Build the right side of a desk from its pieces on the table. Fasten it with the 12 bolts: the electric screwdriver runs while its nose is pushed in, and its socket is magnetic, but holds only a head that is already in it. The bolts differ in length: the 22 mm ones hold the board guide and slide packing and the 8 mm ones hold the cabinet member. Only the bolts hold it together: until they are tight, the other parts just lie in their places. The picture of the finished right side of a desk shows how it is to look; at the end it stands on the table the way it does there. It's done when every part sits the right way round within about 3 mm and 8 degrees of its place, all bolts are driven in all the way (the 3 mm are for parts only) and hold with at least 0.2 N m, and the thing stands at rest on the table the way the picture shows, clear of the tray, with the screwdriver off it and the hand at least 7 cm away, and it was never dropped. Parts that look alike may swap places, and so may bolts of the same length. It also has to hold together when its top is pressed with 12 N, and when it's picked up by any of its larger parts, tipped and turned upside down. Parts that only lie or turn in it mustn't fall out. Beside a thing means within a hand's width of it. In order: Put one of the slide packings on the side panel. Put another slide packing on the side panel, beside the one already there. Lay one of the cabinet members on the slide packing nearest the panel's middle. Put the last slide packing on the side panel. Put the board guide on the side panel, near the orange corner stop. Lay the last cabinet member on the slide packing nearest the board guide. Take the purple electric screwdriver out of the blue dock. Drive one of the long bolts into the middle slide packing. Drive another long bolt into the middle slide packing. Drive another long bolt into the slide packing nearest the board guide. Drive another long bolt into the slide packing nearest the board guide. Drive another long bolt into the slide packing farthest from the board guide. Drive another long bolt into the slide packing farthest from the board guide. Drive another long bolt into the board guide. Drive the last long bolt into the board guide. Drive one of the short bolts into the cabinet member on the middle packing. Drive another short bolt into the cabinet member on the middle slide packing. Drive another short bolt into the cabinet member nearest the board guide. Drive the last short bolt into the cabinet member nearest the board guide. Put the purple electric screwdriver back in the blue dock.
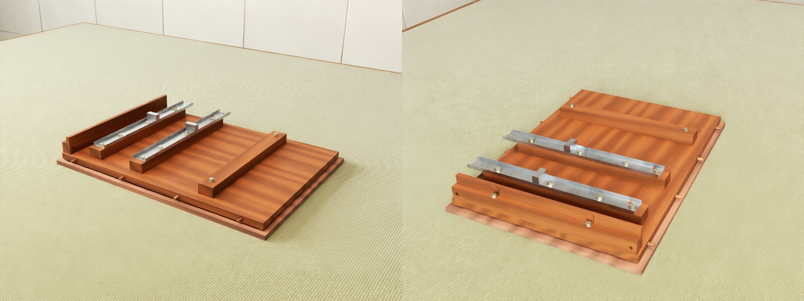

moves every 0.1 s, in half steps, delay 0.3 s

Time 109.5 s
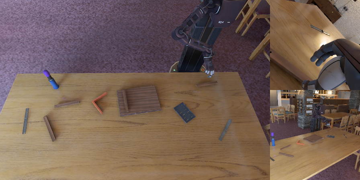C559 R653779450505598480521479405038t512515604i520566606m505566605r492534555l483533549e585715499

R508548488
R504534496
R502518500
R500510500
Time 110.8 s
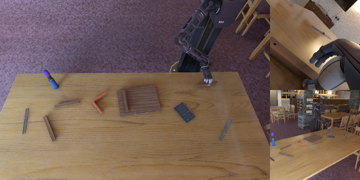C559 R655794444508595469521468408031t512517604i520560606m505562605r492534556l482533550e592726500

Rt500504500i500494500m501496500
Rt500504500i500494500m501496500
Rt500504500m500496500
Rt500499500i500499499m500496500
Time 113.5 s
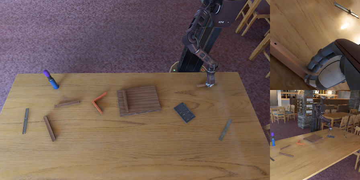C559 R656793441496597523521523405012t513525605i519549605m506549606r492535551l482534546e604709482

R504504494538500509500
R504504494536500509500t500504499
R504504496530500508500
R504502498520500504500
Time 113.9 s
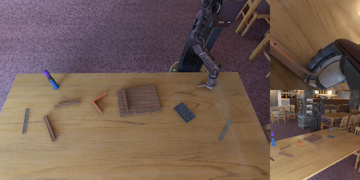C559 R656794440491588547520548414011t513525605i519549605m506547606r492535551l482534546e614709477

Rt500504499i500498500m500496499
hold
Rt501504499
Rt501504499
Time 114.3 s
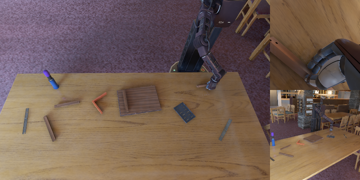C559 R656794439487577562517563425009t513526604i519549605m506546605r492535551l482534546e621712476

Ri500499499m499498499
Rt500502500
R502498498494500500500t500499500i501500500m500499500
R502498498488500498500t500498500i500502501m501502500
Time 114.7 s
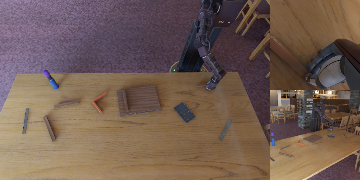C559 R656794439487577562517564425004t513529604i519547605m506543605r492535551l482534546e621712476

R502496496478500494500t500496500i500504501m501505501
R502494496468500492500t500499500i499501500m500502500e460476505
R502492494462502493500t500498500i500502500m500502500
R504490494460502491500t500496500i500505500m500508500r500500501l500500501
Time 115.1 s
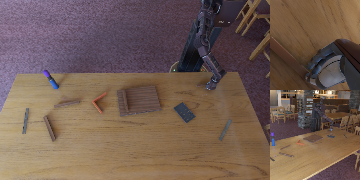C559 R657794438488582556518558420007t513527604i519548605m506545605r492535551l482534546e618710476

R504492494460500491500t500490500i500512500m500515500r500499502l500499502
R504492494460500491500t500498500i500505500m500507500r500499503l501499502
R504494494460500491500t500494500i501509500m500510500r500499503l501499503
R504494494462500491500t500497500i501504500m500505500l500500501
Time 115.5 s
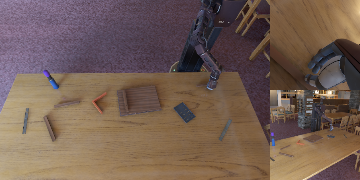C559 R657793436493593536520537409015t513524604i519552605m506551605r492535552l482534546e610706478

R502492494466500493500t500492500i500508500m500508500l500500501
R502488494472500494500t500496500i500503500m500503500l500500501
R500490504482500496500t500495500i500505500m500505500
R498494516
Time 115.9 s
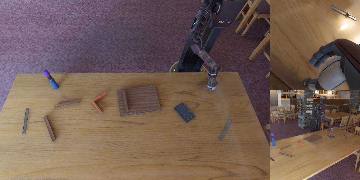C559 R658792433500600509522509403034t513516604i520562605m506563605r492533555l482533549e604710482

R496502522t500497501
R498510522
R500516512
R502518502
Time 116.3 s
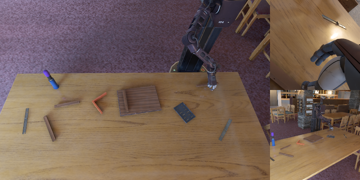C559 R657790435501600501522500402043t512512604i520567605m506567605r492533555l482533550e600712485

R504512492e512502492
R504512486t501501500
R504510482t501502500
R504506482t502505500
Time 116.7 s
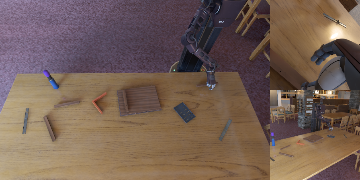C559 R657792436502600501522500402045t512510604i520567605m506568605r492533555l482533550e600713485

R504506480t502509500
R506504478t502512500
R506502478t502514500
R506498480t502516500
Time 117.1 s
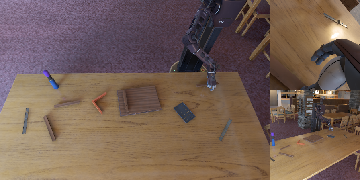C559 R658792434501600502522501402052t512503604i520567605m506568605r492533555l482533550e602712484

R502488490t503515500
R500466502t501502500
R492446526t500496500
R487434544t499494500e454460517
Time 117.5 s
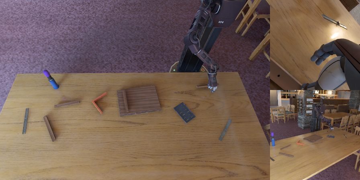C559 R659791430501600502522501402039t513516604i520567605m506568605r492533555l482533550e604711483

R481428560
R479424566
R477426570
R477428568e449456535
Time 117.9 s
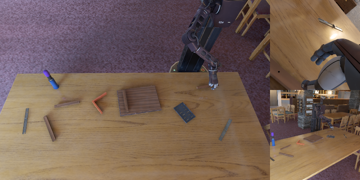C559 R657781435501600500522500402042t513513604i520567605m506568605r492533555l482533550e596704486

R481440556
R487452544
R492472526
R498488512
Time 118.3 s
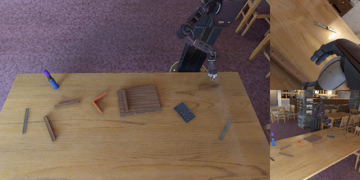C559 R652767448502600500522500402043t513512604i520567605m506568605r492533555l482533550e586697492

hold
hold
hold
hold
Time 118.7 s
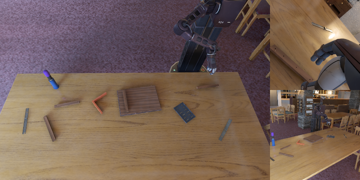C559 R650762452501600501522500402043t513512604i520567605m506568605r492533555l482533550e583695494

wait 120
R504504498496500500500
R506514494494502500500m499499500
R510532484488504498500
R514550474480504496500t500501500i500499500
R517568466474506496500t500505500i500498500m500499500l500500499
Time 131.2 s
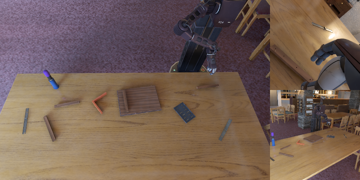C559 R650764452501600499522499402043t513512604i520567605m506568605r492533555l482533550e584696494

R521576462470508496500m500499500r500501498l500500498e534572489
R521580460470508496500t500500501i500499500r500500501l500500501
R519582464472506496500t500498500l500500501
R514572476478504496500t500498500
